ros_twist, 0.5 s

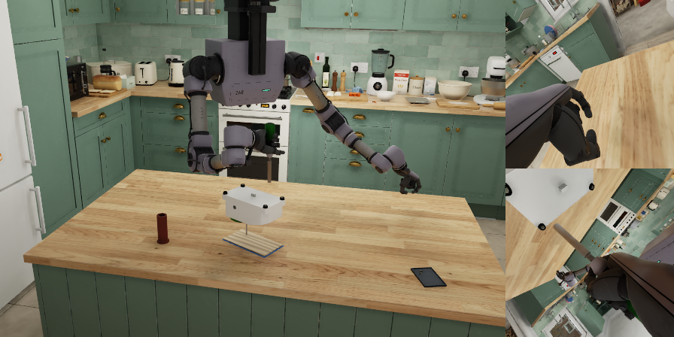R 420 -45 405, 37 92 -13, -89 32 -32, 0, tips 33 78 94, 27 110 121, 5 37 66, -11 32 64, -25 27 65. L 325 685 66, 0 0 -100, -2 -100 0, 10, tips 16 -29 108, 23 -65 110, 5 -43 74, -11 -40 66, -27 -38 60. Base. Camera 1794 -910 901, -83 44 -33, 47 89 1

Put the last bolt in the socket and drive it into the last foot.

right_twist: {linear: {x: 0.200, y: 0.031, z: -0.038}, angular: {x: 0.00, y: 0.01, z: -0.05}}
right_gripper: {position: 0.000}
right_thumb: {thumb_x: 0.000, thumb_y: 0.000, thumb_z: 0.000}
right_index: {index_x: 0.000, index_y: -0.002, index_z: 0.002}
right_middle: {middle_x: 0.000, middle_y: 0.000, middle_z: 0.000}
right_ring: {ring_x: 0.000, ring_y: 0.000, ring_z: 0.000}
right_little: {little_x: 0.000, little_y: 0.000, little_z: 0.000}
left_twist: {linear: {x: 0.000, y: 0.000, z: 0.000}, angular: {x: 0.00, y: 0.00, z: 0.00}}
left_gripper: {position: 0.011}
left_thumb: {thumb_x: 0.000, thumb_y: 0.000, thumb_z: 0.000}
left_index: {index_x: 0.000, index_y: 0.000, index_z: 0.000}
left_middle: {middle_x: 0.000, middle_y: 0.000, middle_z: 0.000}
left_ring: {ring_x: 0.000, ring_y: 0.000, ring_z: 0.000}
left_little: {little_x: 0.000, little_y: 0.000, little_z: 0.000}
cmd_vel: {linear: {x: 0.000, y: 0.000}, angular: {z: 0.000}}
